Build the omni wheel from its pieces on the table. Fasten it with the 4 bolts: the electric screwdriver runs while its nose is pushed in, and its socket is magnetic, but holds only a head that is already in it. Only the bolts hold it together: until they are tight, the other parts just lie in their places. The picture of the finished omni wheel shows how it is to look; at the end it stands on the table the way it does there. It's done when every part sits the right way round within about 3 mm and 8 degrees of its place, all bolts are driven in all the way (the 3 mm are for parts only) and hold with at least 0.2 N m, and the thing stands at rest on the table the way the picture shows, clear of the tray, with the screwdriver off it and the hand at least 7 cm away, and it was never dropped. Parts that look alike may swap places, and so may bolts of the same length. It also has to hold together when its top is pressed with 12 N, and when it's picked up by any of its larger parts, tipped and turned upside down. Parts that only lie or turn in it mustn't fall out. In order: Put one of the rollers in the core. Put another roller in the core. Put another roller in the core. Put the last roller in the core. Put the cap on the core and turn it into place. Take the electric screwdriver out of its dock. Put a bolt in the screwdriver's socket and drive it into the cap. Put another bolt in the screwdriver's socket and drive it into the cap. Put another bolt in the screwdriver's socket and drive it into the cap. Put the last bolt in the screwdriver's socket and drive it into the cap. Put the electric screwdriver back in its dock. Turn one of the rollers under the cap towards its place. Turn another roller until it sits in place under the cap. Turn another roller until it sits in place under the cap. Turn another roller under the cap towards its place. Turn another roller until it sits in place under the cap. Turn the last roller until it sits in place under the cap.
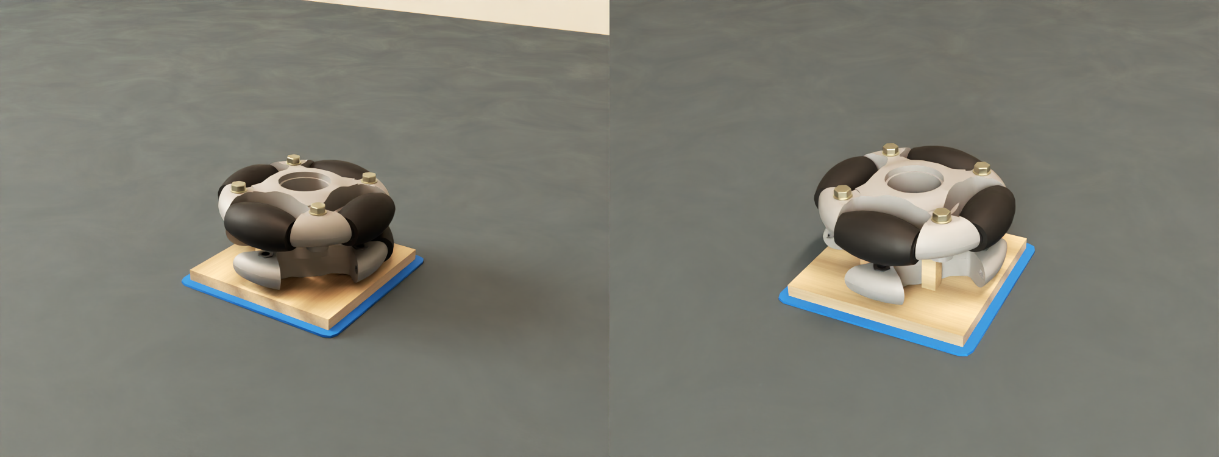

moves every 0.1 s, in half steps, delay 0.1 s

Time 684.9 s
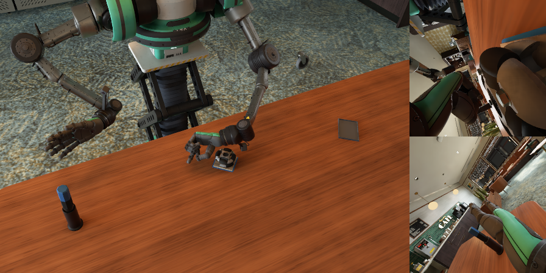C545 R410714450528495404404491472049t569588586i534646593m505657598r477648593l451624582e359670517 L490751471437540433571494430000t521456581i518452625m507456574r490460566l477461560e559705560

hold
hold
L500500500
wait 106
L502494502
L511480507
L526464511502500498500
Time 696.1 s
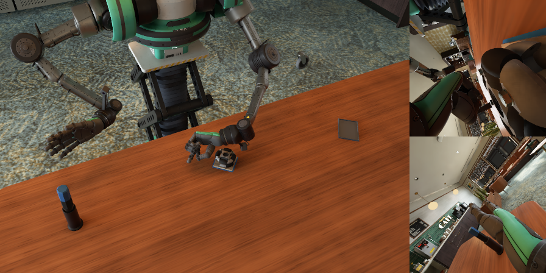C545 R410714450528495404404491472049t569588586i534646593m505657598r477648593l451624582e359670517 L491750471437540433571494430000t521456581i518452625m507456574r490460566l477461560e561704561

L550452516507500493500
L571452517514500486500
L587472515523500479500
L594494512531500472500
